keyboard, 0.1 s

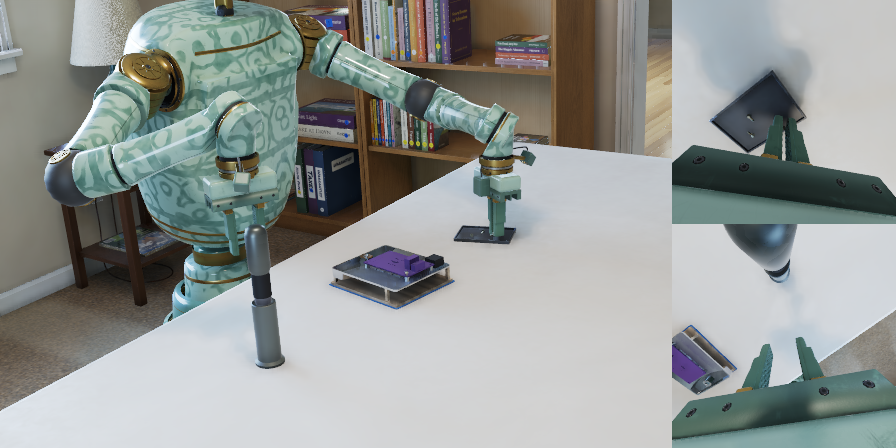R -189 553 1472, 0 100 1, -92 0 -38, 33. L 270 691 1821, -3 100 -3, 35 -2 -93, 6. Base. Camera 1476, -3 34 94, 100 8 0

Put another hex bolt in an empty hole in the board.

L> a16 r7 s11 k3 e4 l3 x2
